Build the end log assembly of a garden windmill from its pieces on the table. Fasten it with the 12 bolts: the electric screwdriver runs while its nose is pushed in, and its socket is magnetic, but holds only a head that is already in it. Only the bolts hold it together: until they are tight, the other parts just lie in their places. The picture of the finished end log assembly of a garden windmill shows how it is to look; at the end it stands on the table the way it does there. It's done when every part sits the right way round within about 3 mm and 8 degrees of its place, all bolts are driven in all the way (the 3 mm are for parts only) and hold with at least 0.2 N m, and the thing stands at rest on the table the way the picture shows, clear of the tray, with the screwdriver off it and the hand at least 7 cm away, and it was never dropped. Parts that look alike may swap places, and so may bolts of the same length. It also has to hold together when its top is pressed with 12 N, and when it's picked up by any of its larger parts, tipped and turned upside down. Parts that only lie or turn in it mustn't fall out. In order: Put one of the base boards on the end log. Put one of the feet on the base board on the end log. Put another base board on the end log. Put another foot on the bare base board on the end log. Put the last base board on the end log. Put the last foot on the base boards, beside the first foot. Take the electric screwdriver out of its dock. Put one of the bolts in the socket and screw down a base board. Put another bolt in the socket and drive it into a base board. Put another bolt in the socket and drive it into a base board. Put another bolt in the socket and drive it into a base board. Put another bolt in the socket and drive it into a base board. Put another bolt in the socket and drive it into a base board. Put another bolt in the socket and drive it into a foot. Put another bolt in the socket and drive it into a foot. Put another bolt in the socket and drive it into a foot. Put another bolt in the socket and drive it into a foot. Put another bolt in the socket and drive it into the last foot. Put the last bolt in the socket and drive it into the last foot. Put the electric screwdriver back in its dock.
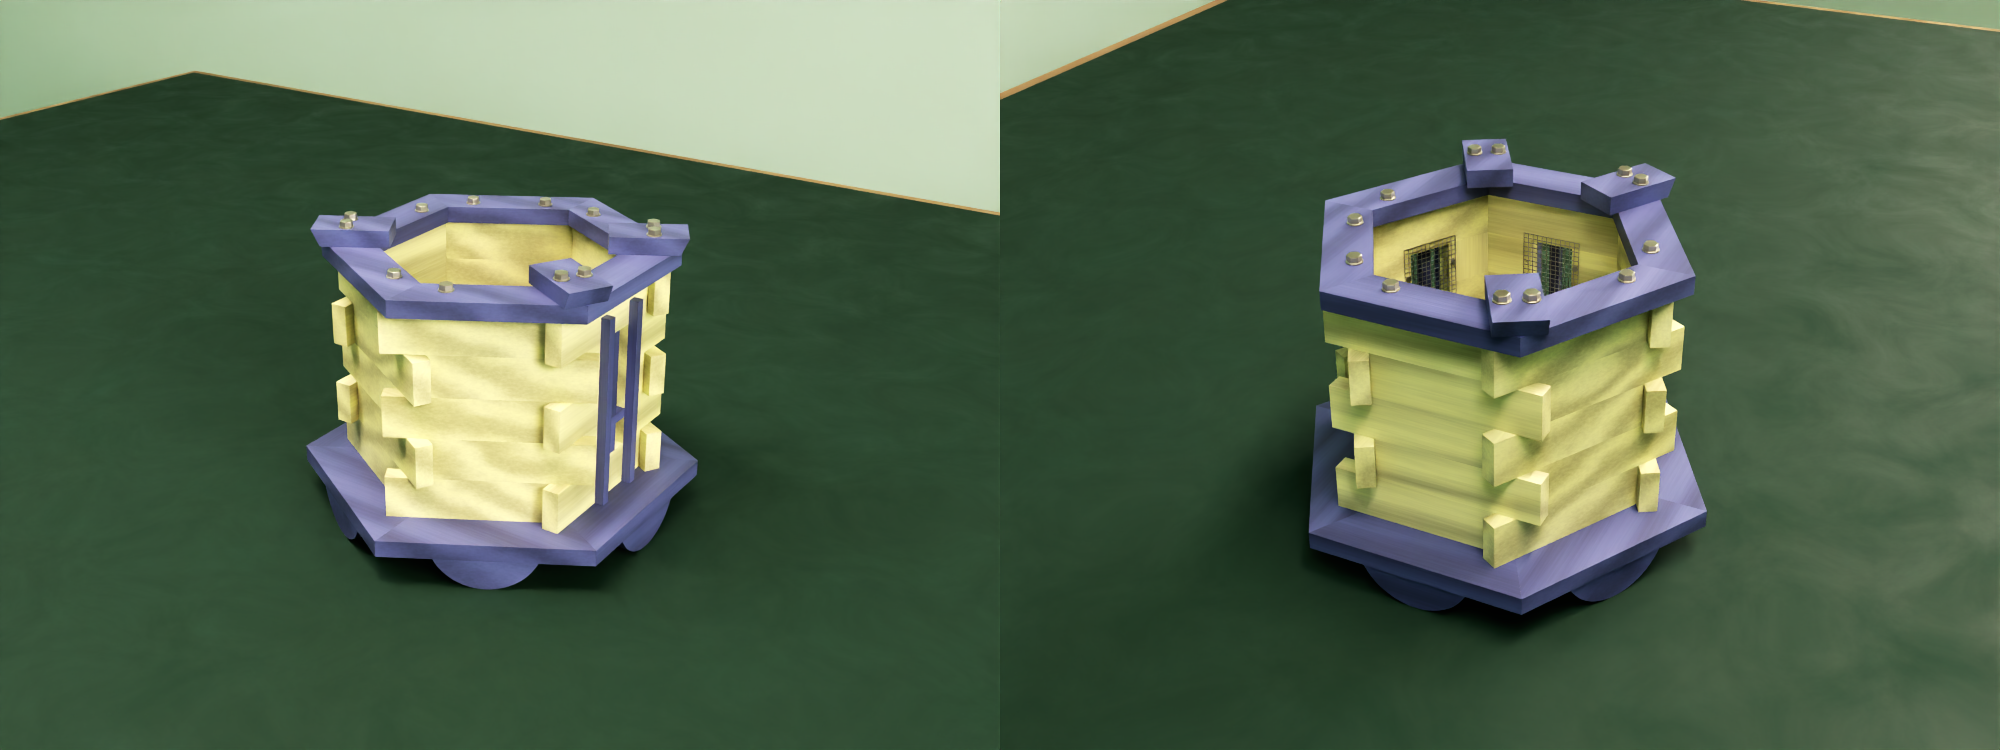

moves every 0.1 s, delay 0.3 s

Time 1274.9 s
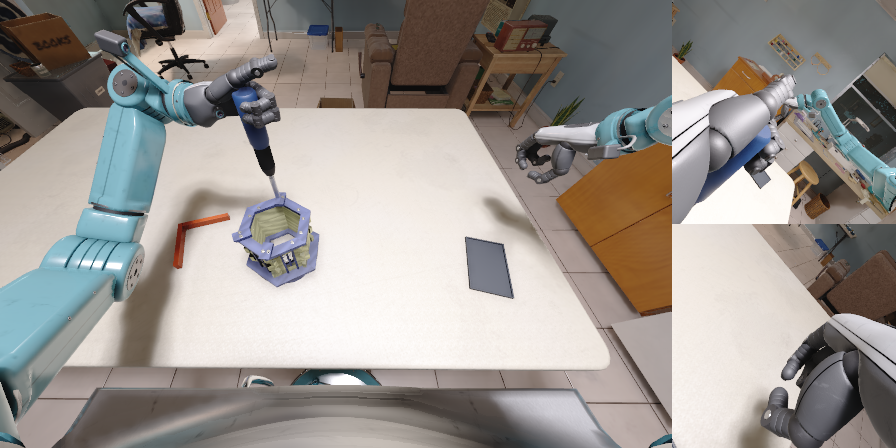C555 R603584342500600500484500599004t518533606i518561607m507544574e633550252 L476544323563505423423497436000t567406580i521457579m505458578e411580285 E500555

hold
hold
hold
hold
L500508501
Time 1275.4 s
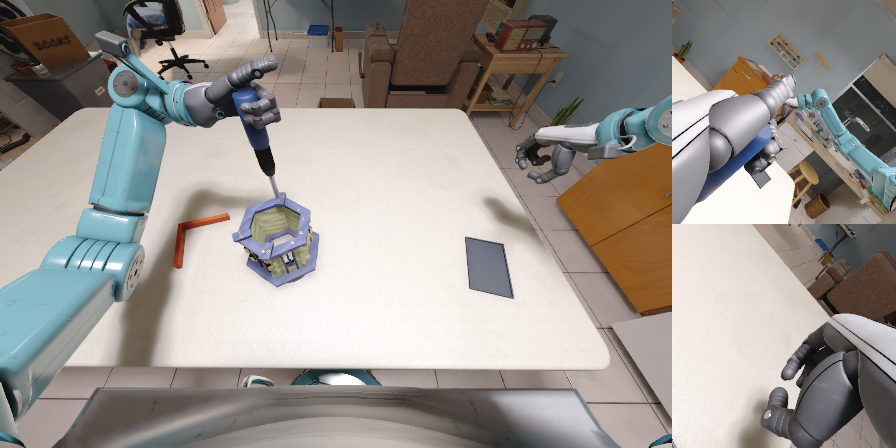C555 R603584342500600500484500599004t518533606i518561607m507544574e633550252 L476544323563505423423497436000t567406580i521457579m505458578e411580285 E500555

hold
hold
L501508502
hold
hold
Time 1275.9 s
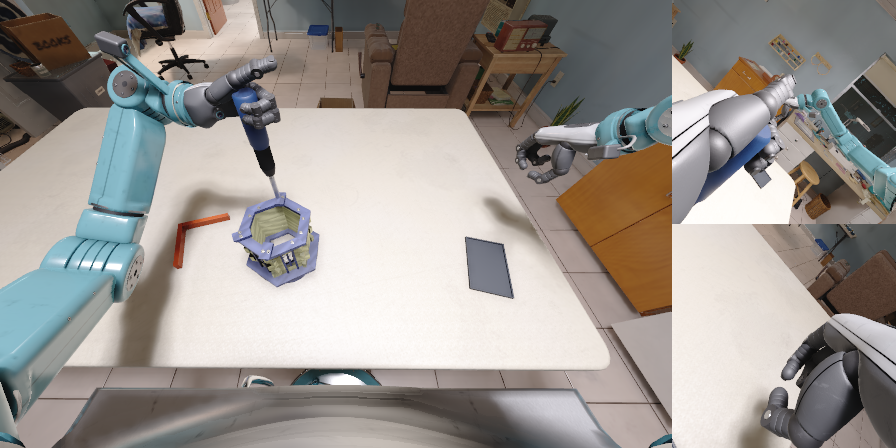C555 R603584342500600500484500599004t518533606i518561607m507544574e633550252 L476545323564505423423498436000t567406580i521457579m505458578e411580285 E500555

hold
hold
hold
hold
hold
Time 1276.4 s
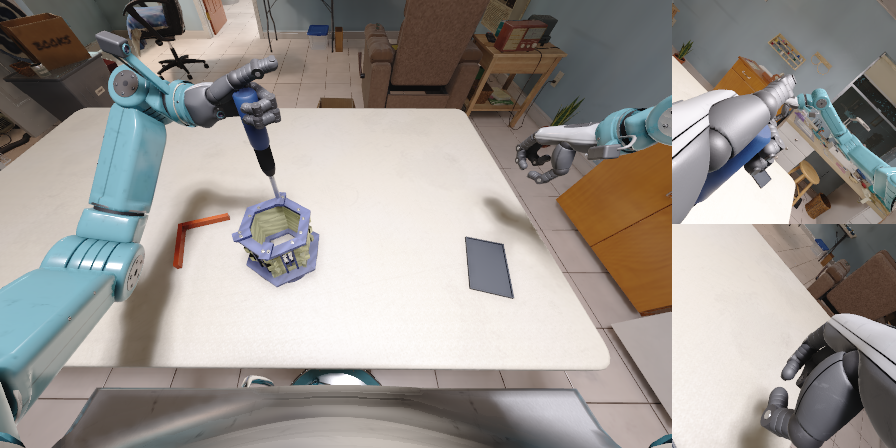C555 R603584342500600500484500599004t518533606i518561607m507544574e633550252 L476545323563505423423498436000t567406580i521457579m505458578e411580285 E500555

hold
hold
hold
hold
hold
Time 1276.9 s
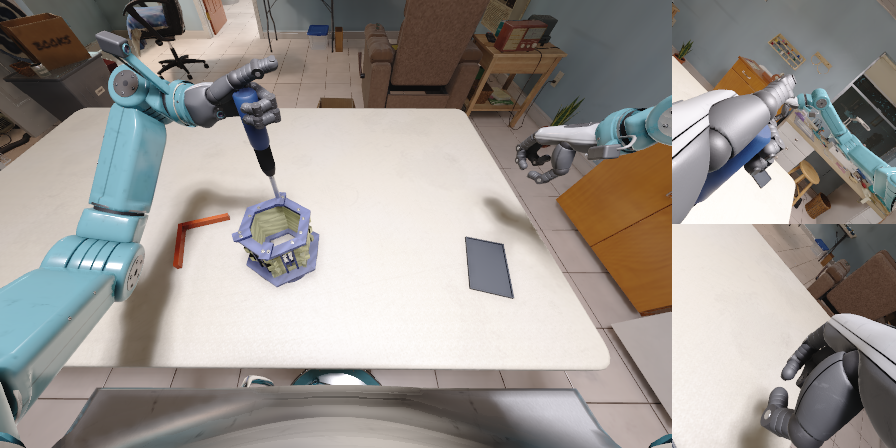C555 R603584342500600500484500599004t518533606i518561607m507544574e633550252 L476545323563505423423498436000t567406580i521457579m505458578e411580285 E500555

Le515513497
hold
hold
hold
hold
